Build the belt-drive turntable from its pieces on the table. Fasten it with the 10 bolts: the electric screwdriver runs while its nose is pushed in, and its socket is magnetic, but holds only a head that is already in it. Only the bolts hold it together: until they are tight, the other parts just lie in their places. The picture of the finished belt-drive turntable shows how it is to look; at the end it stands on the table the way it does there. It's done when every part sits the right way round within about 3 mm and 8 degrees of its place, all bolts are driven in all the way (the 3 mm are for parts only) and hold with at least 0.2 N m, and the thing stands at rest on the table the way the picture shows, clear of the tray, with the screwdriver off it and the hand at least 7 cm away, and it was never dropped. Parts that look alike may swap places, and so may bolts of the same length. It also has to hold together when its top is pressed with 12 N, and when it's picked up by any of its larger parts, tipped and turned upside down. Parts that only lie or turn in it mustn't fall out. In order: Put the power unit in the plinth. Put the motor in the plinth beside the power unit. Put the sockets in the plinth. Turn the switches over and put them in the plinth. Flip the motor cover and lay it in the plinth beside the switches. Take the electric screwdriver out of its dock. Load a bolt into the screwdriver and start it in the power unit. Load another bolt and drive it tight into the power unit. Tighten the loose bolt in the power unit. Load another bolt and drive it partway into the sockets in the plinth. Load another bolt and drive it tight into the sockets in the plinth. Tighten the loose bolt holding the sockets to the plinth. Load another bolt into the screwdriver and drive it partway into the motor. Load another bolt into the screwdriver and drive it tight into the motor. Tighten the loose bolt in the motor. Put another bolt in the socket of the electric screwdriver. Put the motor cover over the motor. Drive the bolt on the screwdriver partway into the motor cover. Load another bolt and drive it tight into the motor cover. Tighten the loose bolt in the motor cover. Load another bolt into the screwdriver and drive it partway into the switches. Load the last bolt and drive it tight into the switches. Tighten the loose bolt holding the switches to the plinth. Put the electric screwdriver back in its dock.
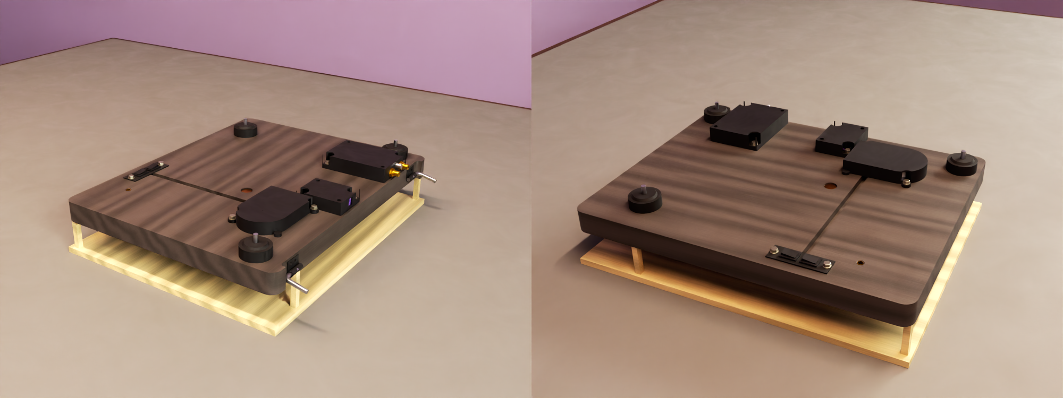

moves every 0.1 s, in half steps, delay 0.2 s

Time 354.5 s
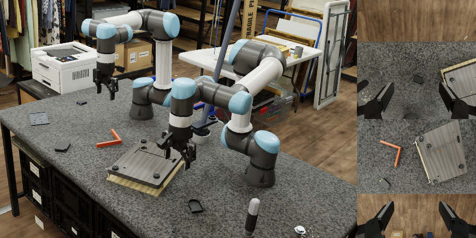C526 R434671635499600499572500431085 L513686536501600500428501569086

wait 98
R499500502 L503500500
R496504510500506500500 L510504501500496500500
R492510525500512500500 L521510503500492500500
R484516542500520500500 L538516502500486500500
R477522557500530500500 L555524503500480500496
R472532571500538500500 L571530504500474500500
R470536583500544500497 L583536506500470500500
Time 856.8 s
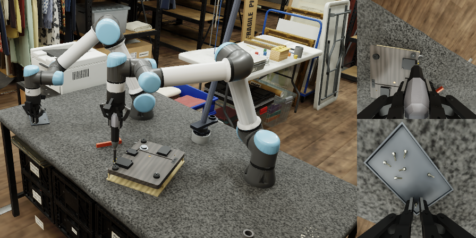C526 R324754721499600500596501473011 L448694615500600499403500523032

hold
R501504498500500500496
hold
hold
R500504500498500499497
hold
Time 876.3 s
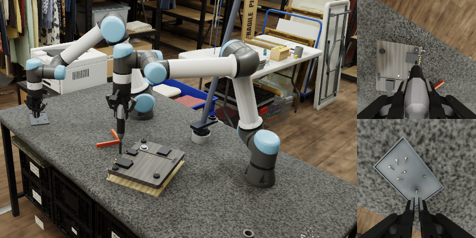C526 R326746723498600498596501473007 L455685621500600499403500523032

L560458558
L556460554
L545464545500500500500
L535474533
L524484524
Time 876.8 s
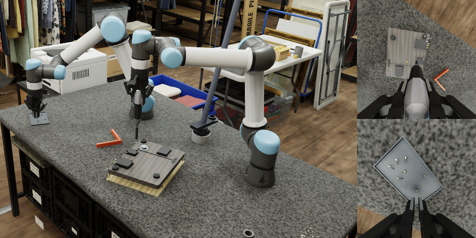C526 R326746723498600498596501473007 L471674637499600499403500523032

L512494513
L505498504
L500500500
L501500498
L501502498
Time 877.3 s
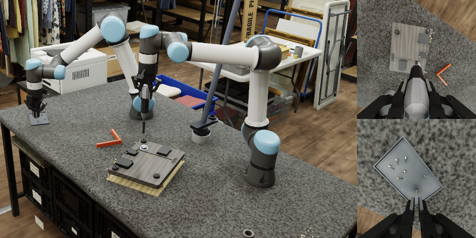C526 R326746723498600498596501473007 L477670643500600499403500523032

hold
L500500500
hold
hold
L500498500
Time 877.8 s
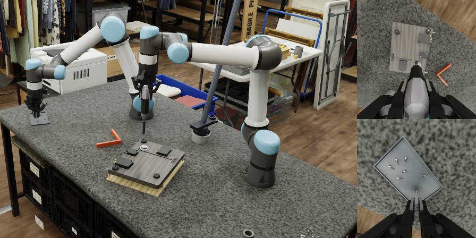C526 R326746723498600498596501473007 L477671643500600499403500523032

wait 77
R500506500
R500512500499502502500
R498520499
R497526500500502500500
R500526500
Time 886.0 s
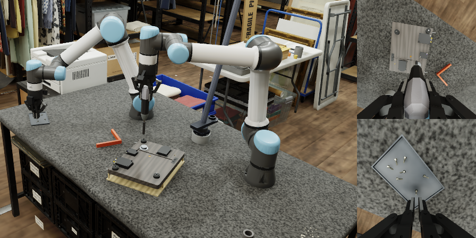C526 R326748723498600497596502472007 L477671643500600499403500523032

R500518497500502500500
R500512497
R500508500
R502506501
R500504500
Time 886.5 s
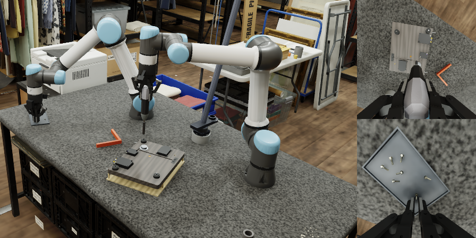C526 R326753722498600497596501471007 L477671643500600499403500523032

R500504500
R500504500
R500504500
R500504500500502500492
hold
hold
